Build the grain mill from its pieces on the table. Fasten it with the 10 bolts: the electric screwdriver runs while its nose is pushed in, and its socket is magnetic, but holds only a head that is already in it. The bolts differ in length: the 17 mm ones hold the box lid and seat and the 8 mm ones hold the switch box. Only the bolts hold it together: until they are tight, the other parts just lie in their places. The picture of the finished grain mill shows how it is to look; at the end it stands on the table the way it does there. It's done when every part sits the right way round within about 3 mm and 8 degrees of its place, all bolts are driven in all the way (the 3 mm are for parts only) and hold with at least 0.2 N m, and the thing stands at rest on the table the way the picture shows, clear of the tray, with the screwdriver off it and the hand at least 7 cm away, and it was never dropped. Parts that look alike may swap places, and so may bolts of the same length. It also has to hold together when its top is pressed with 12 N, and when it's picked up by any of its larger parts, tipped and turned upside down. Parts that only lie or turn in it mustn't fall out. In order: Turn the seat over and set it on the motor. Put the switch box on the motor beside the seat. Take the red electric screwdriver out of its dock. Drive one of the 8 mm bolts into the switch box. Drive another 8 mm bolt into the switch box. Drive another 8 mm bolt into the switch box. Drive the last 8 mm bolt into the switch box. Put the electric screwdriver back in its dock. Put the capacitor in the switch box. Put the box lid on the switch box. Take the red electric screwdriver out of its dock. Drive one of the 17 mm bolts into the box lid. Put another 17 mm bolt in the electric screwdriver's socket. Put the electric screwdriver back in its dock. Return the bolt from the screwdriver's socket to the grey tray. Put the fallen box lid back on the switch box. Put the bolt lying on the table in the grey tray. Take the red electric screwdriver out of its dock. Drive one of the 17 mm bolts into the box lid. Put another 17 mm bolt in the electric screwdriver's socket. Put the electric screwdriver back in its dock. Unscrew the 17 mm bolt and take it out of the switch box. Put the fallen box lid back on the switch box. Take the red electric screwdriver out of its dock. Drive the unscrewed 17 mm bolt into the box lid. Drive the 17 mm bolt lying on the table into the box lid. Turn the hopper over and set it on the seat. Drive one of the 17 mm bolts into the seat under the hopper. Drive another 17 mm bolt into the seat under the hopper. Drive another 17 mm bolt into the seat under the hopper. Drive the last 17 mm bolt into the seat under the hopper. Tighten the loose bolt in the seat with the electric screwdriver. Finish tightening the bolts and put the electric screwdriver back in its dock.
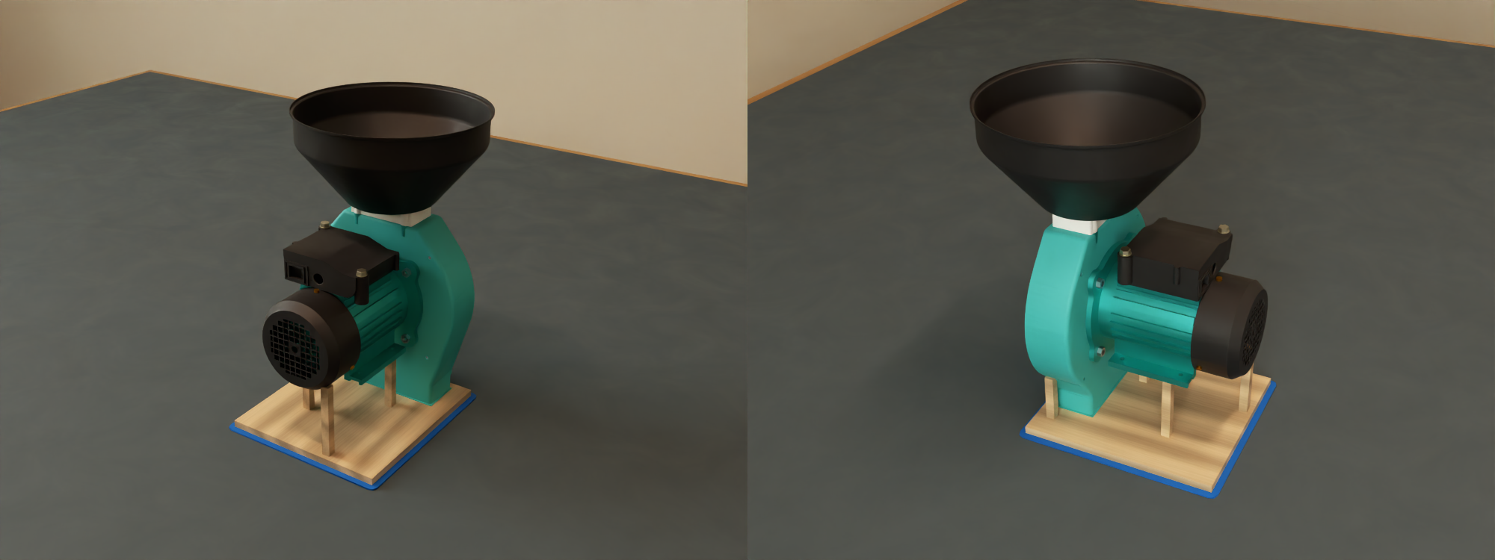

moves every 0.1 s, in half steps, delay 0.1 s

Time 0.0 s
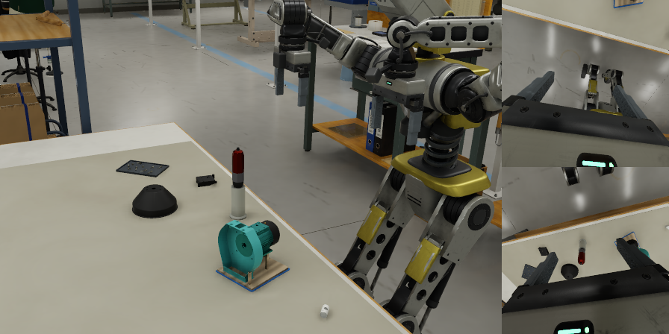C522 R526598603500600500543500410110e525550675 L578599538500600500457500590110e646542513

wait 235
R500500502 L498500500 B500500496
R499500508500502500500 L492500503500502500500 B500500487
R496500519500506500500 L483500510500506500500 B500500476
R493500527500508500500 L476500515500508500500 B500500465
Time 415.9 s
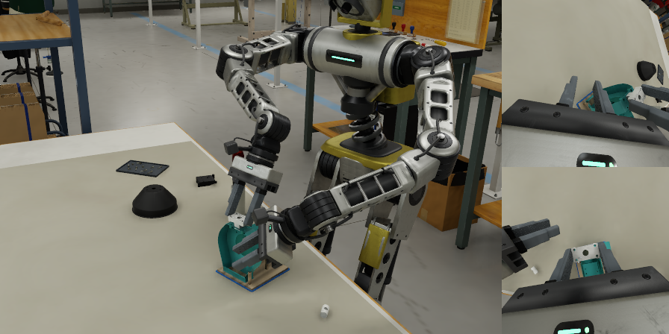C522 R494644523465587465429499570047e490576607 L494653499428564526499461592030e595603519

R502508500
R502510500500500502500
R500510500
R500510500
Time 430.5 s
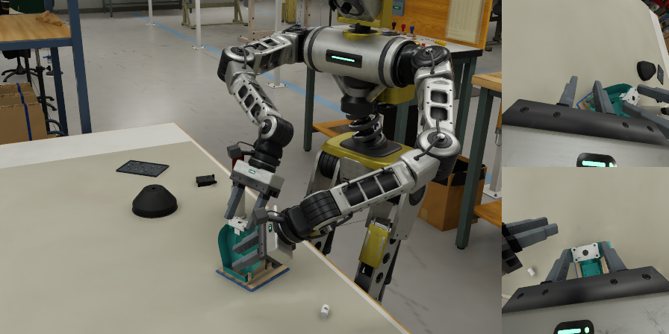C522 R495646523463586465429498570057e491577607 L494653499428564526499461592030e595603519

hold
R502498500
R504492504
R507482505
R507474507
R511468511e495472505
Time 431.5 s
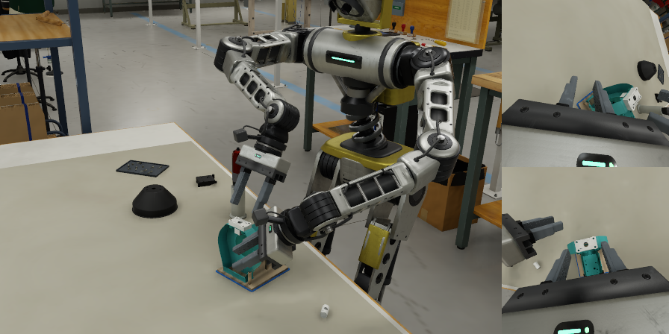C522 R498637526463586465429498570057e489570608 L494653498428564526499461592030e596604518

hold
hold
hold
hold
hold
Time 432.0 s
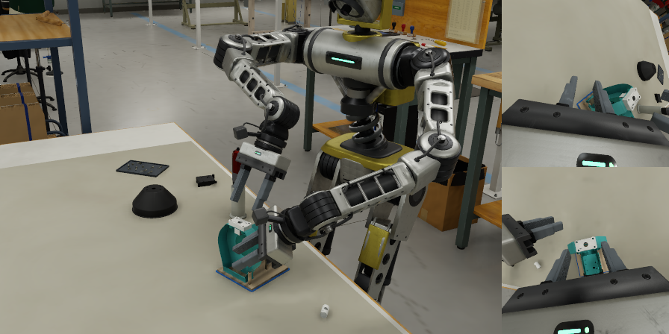C522 R498637526463586465429498570057e489570609 L494653499428564526499461592030e595603518

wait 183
R496498504500504496500
R489498509497512492500
R476498519494524485500
R465496528493534477500
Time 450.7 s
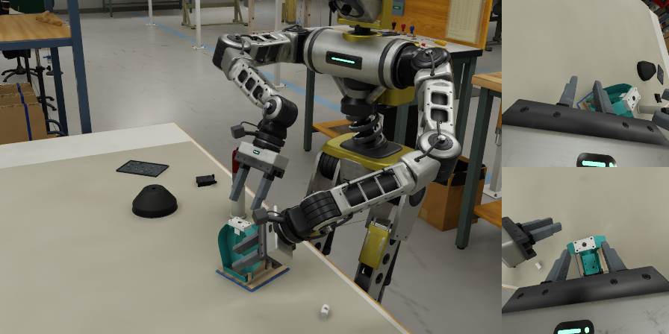C522 R496636528465587466433502575057e486570611 L494653499428564526499461592030e595603518

R456496537493542473500
R453500544493548471500
R456502550492552469500
R458504553494554468500e460504551
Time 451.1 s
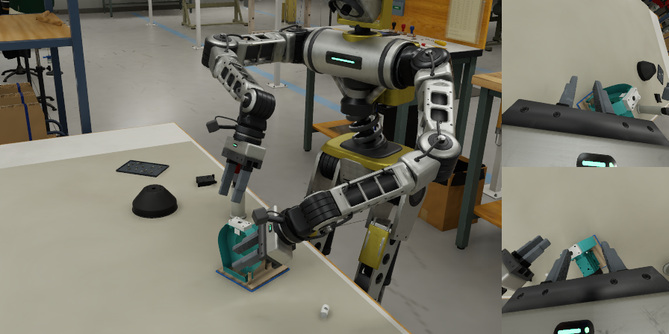C522 R488636535472591471459517590057e479571618 L494653499428564526499461592030e595603518

R462506557496554470500
R467506558499554472500
R471510562499554472500
R473514564501556472500
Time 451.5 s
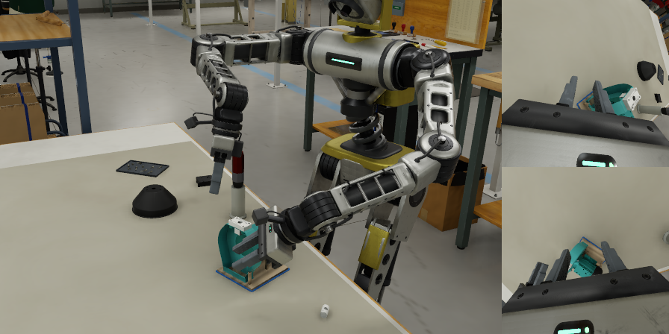C522 R478637549484596477510525596057e469573633 L494653499428564526499461592030e596604518

R474514568503556473500
R474514570505556475500
R476516569505556475500e481506557
R478518569507556477500
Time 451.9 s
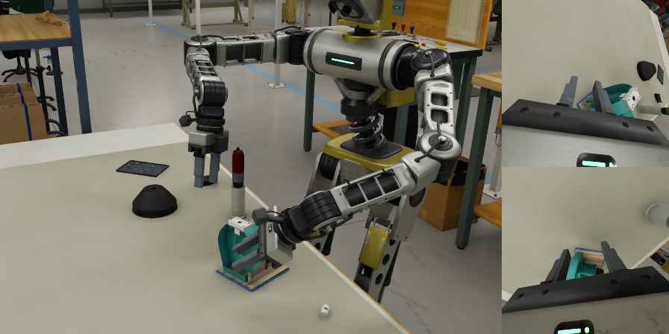C522 R473640563494598483550518585057e464576643 L494653499428564526499461592030e596604518

R480518571509556477500
R483520575512556478500
R482518573512556480500
R484520572514556480500
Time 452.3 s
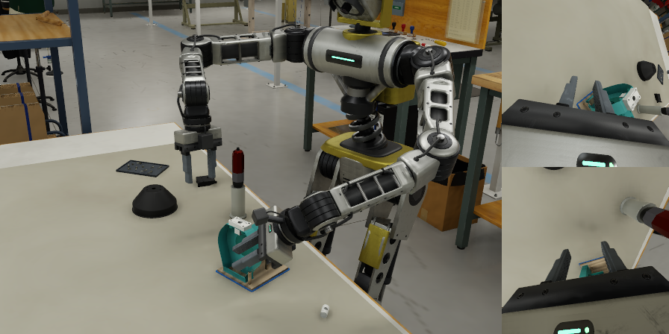C522 R469644581506599490586500551057e461579659 L494653499428564526499461592030e595603519

R483520575516556480500e496502553
R483520577518556482500
R483520577518556484500
R487520576520556486505
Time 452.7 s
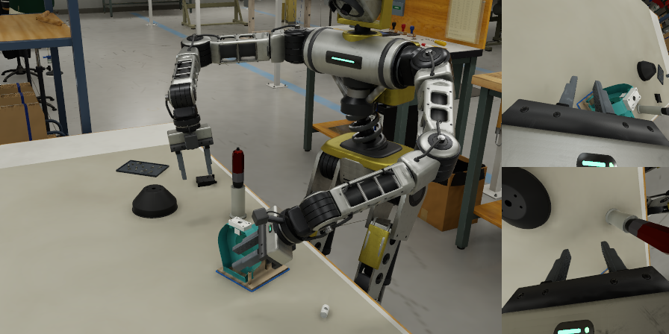C522 R465649598518598497598483508057e460580671 L494653499428564526499461592030e595603518

R489522578522556485500
R490524582523554487500
R492528586525554487500
R496528587527554489500
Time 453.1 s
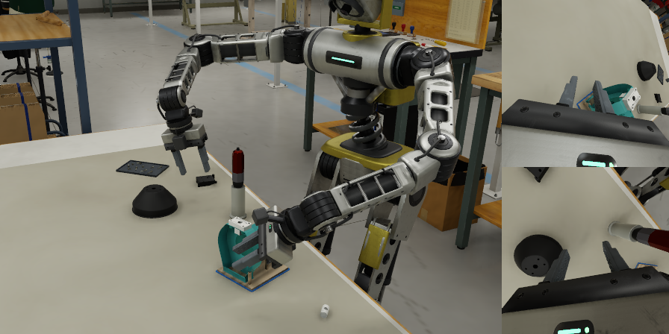C522 R462654616528596503590475463062e462581683 L494653499428564526499461592030e595603518

R498530589529554491500
R502532588529552491500e513498543
R507534592529550491500
R509536592529548493500
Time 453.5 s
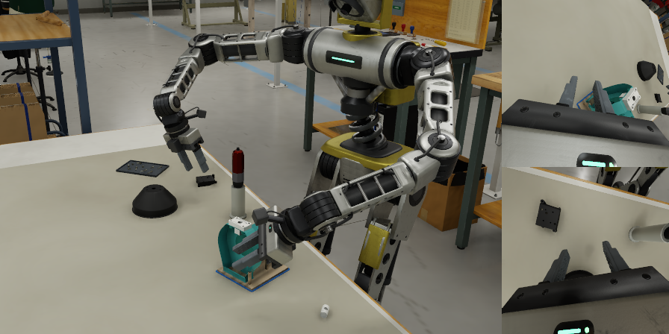C522 R463661635538592510564481426062e465582693 L494653499428564526499461592030e595603519

R510536587528542495500
R509532577526538495500
R507524558520528498500
R504514536514516498500
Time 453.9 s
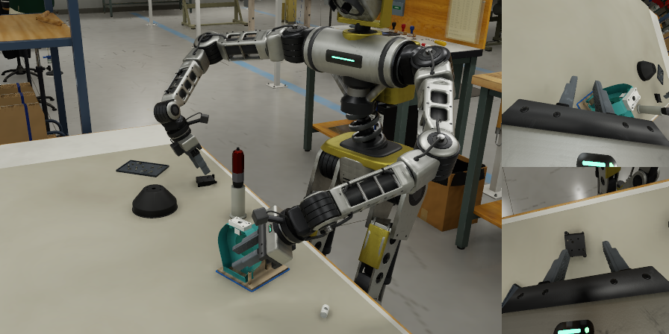C522 R465668654546587515537497407062e468583700 L494653499428564526499461592030e595603519

R502508518508508499500
hold
R500500500
hold
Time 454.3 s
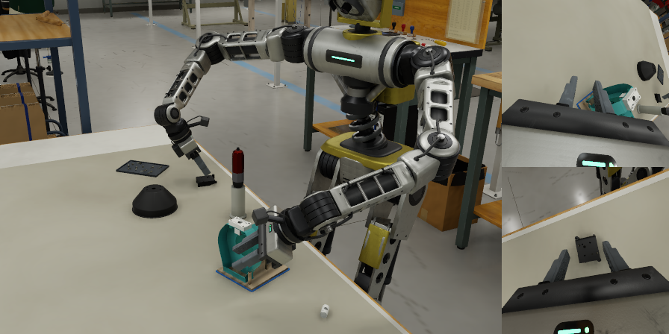C522 R465670657547587517532501405062e469583701 L494653499428564526499461592030e595603519

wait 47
R502504500
R504508502498500500500
R508514503
R510522503
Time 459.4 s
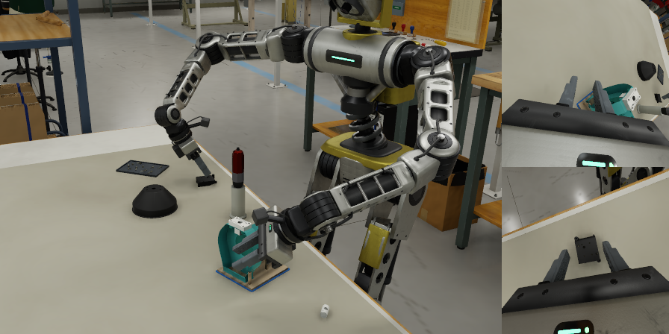C522 R466671657547587516532500405062e469583701 L494653499428564526499461592030e595603519

R512528503500500502500
R515528504
R513524505
R508518503
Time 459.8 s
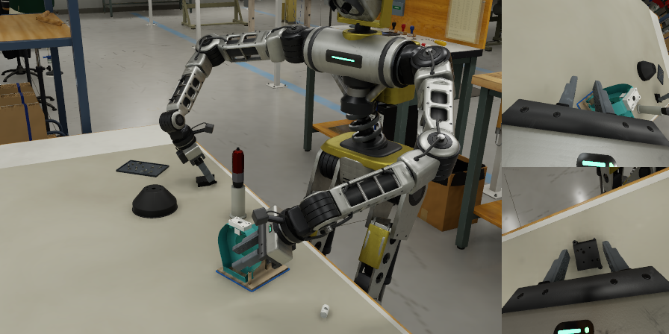C522 R469676658546587516532500405062e469585701 L494653499428564526499461592030e595603519

R506512501
R504506502
hold
hold
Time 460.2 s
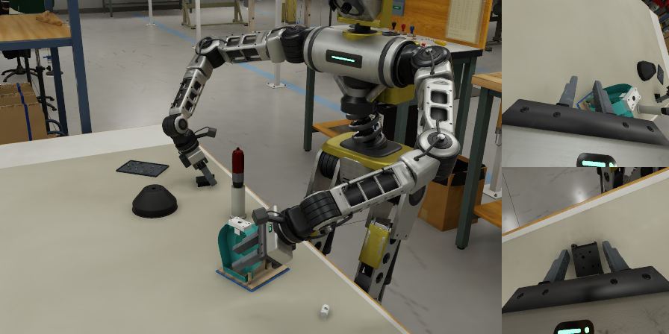C522 R470679659546587516532500405062e469586700 L494653499428564526499461592030e595603519

R500500500500500500494
hold
R500500500500500500494
hold
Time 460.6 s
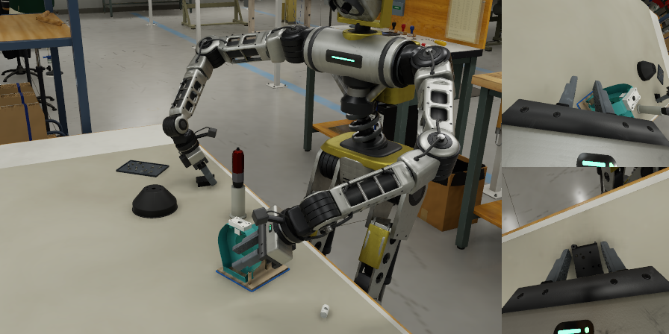C522 R470679659546587516532500405050e469586700 L494653499428564526499461592030e595603519

R500500500500500500494
hold
R500500500500500500494
hold
R500498500
R500494500
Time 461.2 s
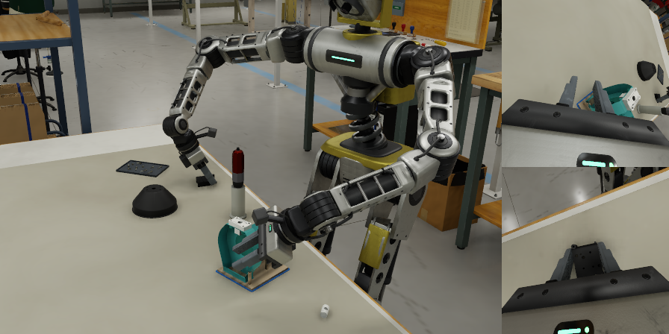C522 R470679659546587516532500405045e469586700 L494653499428564526499461592030e595603519

R498490500
R498484500
R500478500
R500474500
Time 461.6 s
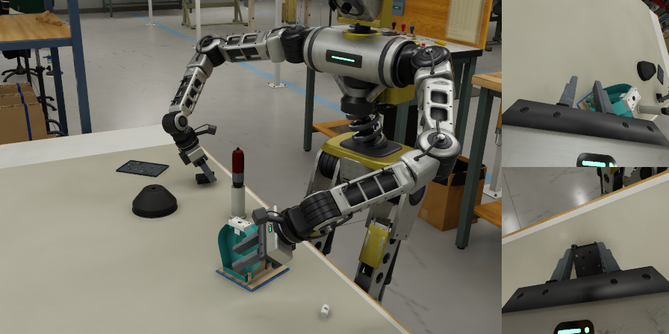C522 R470676659546587516532500405045e469585701 L494653499428564526499461592030e595603519

R500476500
R500484500
R500492498
R500496500
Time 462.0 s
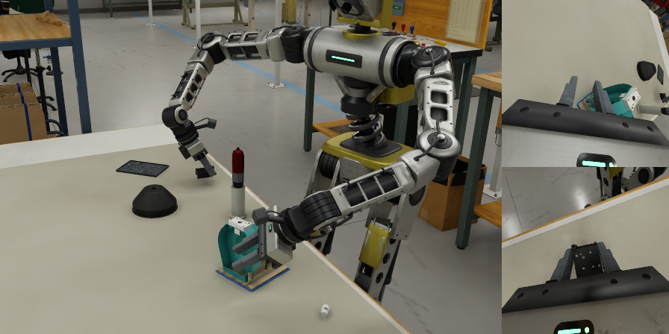C522 R470672658546587516532500405045e470583703 L494653499428564526499461592030e595603519

hold
R500500500
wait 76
R500498498498500500500 L500498502
R501492492496498500500 L505490505506500499500
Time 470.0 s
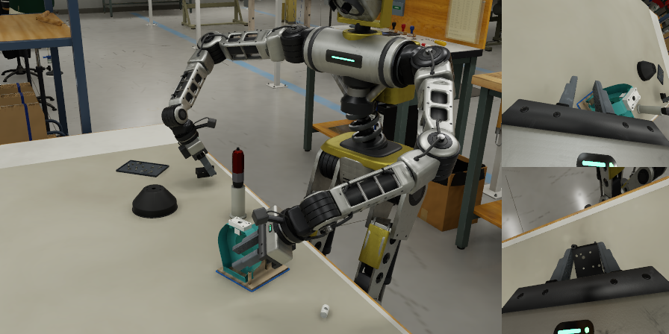C522 R470671658546587516532500405045e470583704 L494653499428564526499461592030e595603519

R500480482492496501500 L511480509512498497505
R498464468486492500500 L520464516521496493500
R496450452480488500500 L529450525531496490506
R495438440474486501500 L536440532541494485500
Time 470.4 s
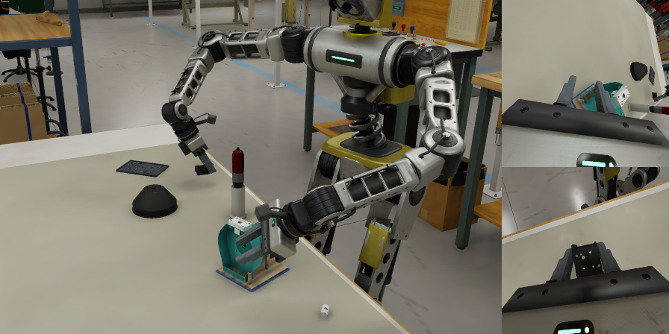C522 R470666653545588510536492407045e471581705 L497647502430563532495450587041e600600517

R496430432472486503500 L541436537548494480506
R498428428470484504500 L545434539552494478500
R499430426468482506500e495482493 L547436541552494476506
R501434423464480506500 L547442541549494472500
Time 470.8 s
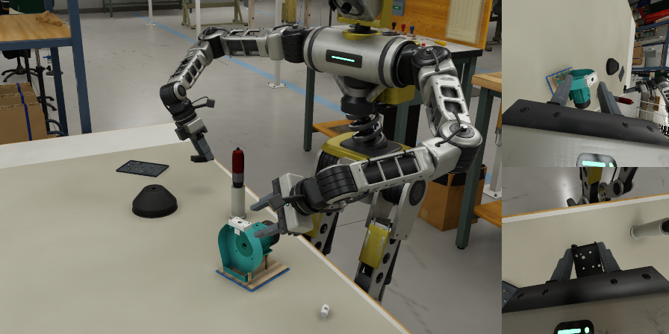C522 R469650638542590496548474416045e470578704 L507633510437558551481425563053e606595514

R505438421463480508500 L547444539549496470500
R507440421461480513500 L547450539549498468500
R510440418459478515500 L545454539547498468505
R516446414460476517500 L541462539541500469500
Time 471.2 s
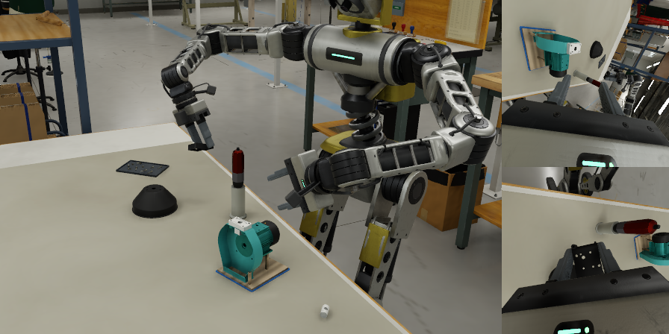C522 R470636620537590476563457435045e469576701 L517621518448550569460414532058e611591514

R520450411458476521500e490492481 L535472538537502469500
R522452411455476525500 L523488540527502475500
R524456413455474527500 L509500539518500484500
R526460414455476531500 L498508534511500493500
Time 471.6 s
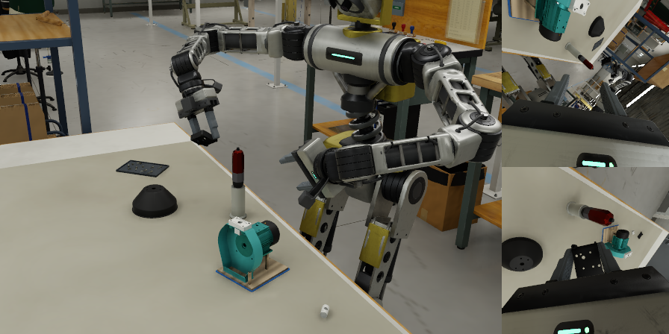C522 R474625600528584454581453465045e466576696 L524616527457542580442419511058e613591514

R528464416456478533500e489498475 L491512527504500498500
R528466416458480537500 L490508519e497502494
R526468416460482539500 L493504513
R531470418463482541500
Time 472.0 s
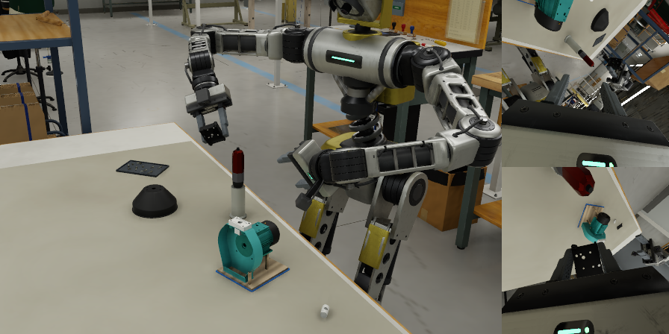C522 R480617581517572432595471493045e463576689 L522618533458540581441420509058e613592513

R533474420463484543500e487502445
R533480424465486544500
R534486426467488548500
R538494429468492550500
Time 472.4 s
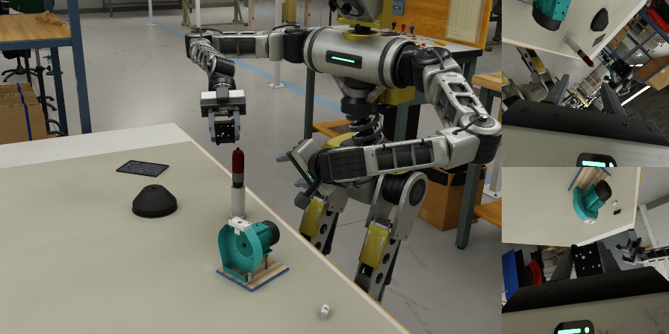C522 R488612563505554416599505509045e461580675 L522618533458540581441420509058e613592513

R542500431468494550500
R545510436470498550500
R548520442472500550500
R550532450474502551500e534584430
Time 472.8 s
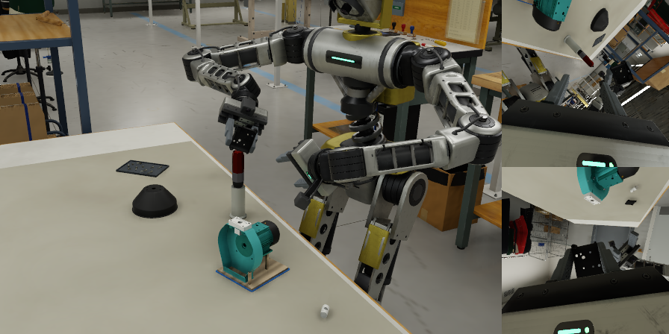C522 R498612548492533406589544508045e464596659 L522618533458540581441420509058e613592513

R553542457478506549500
R552546466481506543500
R547544472484506538500
R534534480487504528500
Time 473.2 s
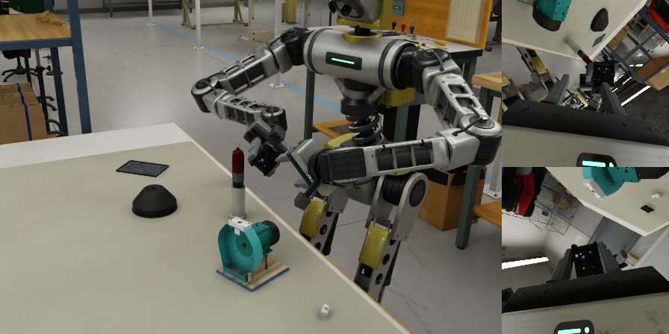C522 R509621539481513403568573496045e474613646 L522618533458540581441420509058e613592513

R521520487492502517500
R510510497
hold
R500500500
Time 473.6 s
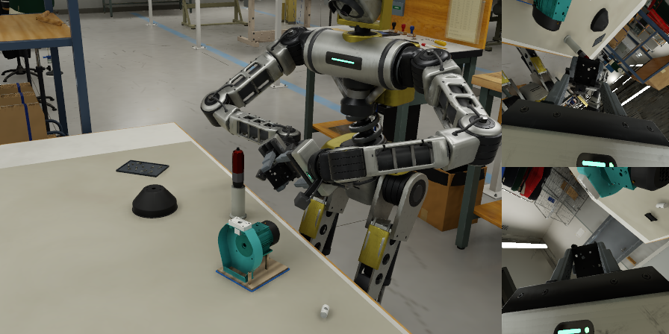C522 R514625537479505402560580491045e477616644 L522618533458540581441420509058e613592513

hold
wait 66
L498500500
L496502504502502498500
L493506509504504498500
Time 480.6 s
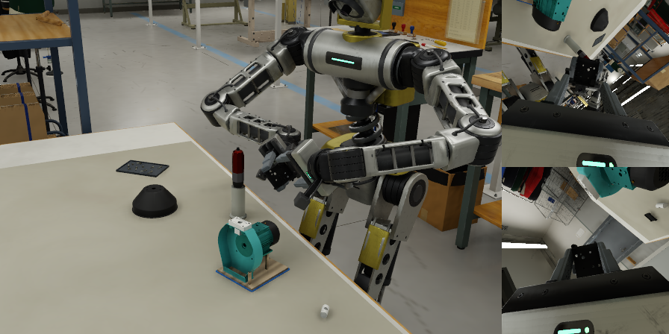C522 R514625537479506402560580492045e477616644 L522618533459540582440420509058e612593513

L490510515506506499500
L488512522506506499500
L488510522
L490508519
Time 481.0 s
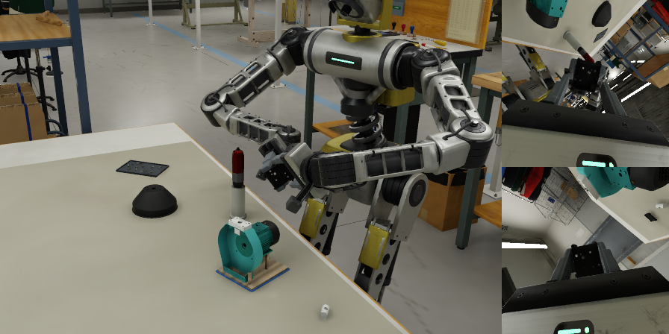C522 R514625537479506402560580492045e477616644 L519621538462537585440420508058e608595514

L495504513500500498500
L499502506
hold
hold
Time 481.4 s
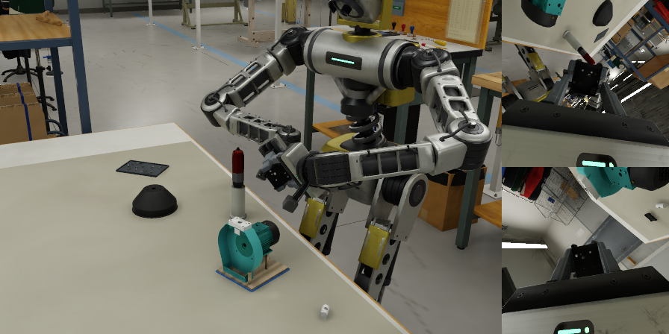C522 R514625537479506402560580492045e477616644 L518621539462538585439421508058e608595514

L500500500500500500494
hold
L500500500500500500494
hold
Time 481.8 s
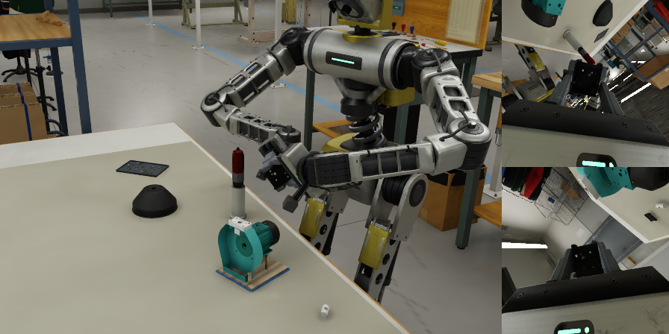C522 R514625537479506402560580492045e477616644 L518621539462538585439421508048e608595514

L500500500500500500494
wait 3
L500500500500500502494
hold
hold
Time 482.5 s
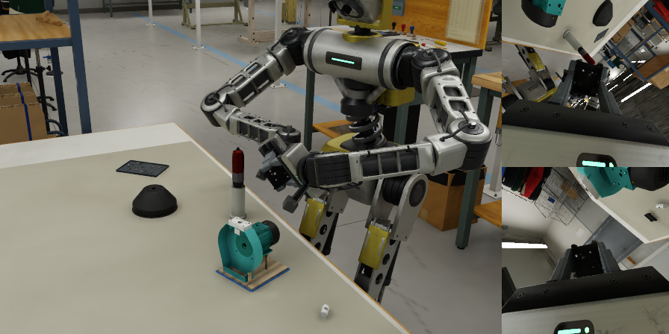C522 R514625537479506402560580492045e477616644 L518621539462537585440421508046e608595514

L498498500500500500500
hold
hold
L500500500
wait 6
R500500500500500500515
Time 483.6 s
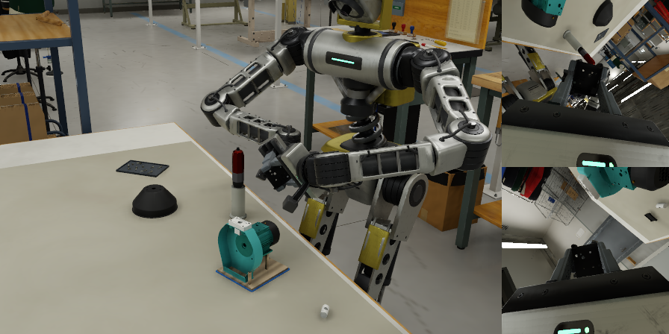C522 R514625537479506402560580491045e477616644 L518621539462538585439421508046e608595514

R500500500500500500510
hold
R500500500
hold
R500500504
R501500510e496494502
